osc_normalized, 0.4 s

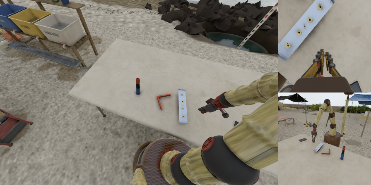R 433 -232 90, 19 -2 -98, 66 -74 14, 5. Base. Camera 43 200 852, 52 8 -85, 16 -99 0

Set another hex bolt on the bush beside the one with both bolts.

[0.272, 0.479, 0.038, -0.127, 0.131, 0.076, 0.99, 0.000, 0.000, 0.000]
